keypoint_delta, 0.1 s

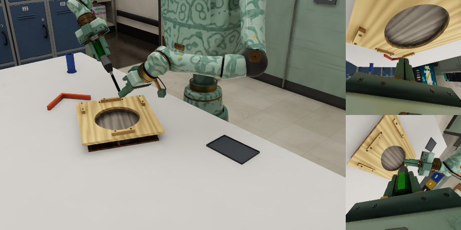R -252 401 1240, 42 76 -49, 86 -51 -4, 30. L -178 516 1159, -68 68 27, -54 -22 -82, 2. Base. Camera 1402, 0 46 89, 100 0 0

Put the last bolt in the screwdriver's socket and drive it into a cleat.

R498499498514494501489508502 L500500500502502503497500496 B500500500
